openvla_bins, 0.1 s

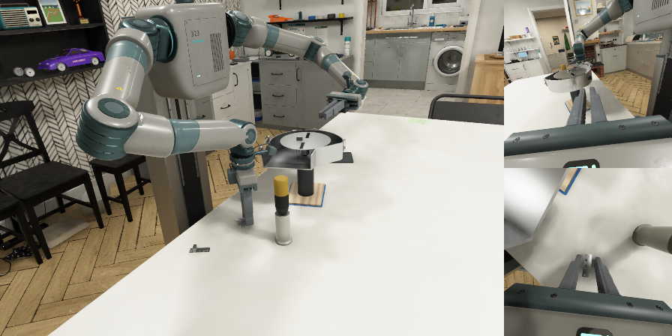R -12 144 997, 7 90 42, 20 40 -90, 32. L 265 -195 1246, -66 49 -57, -73 -24 64, 10. Base. Camera 563, -8 -91 -42

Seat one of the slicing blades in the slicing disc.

128 129 128 128 128 128 63 128 128 128 128 128 128 20 128 128 128
